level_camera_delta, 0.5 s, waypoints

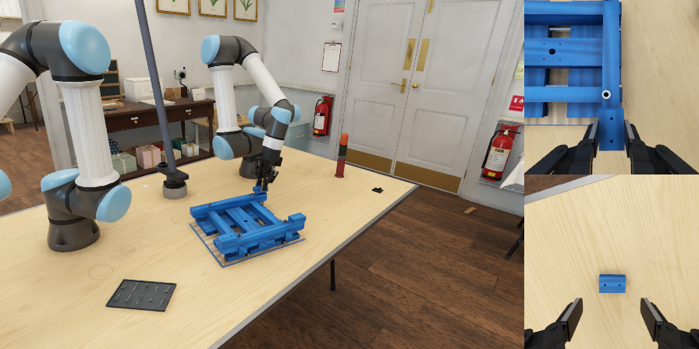R -585 539 486, 1 100 2, -52 -1 85, 75. L 18 516 1155, -22 96 -14, -53 0 85, 31. Camera 624, 1 38 92, 100 -4 0

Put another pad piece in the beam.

R498507499499500501500 L500500500499500500490
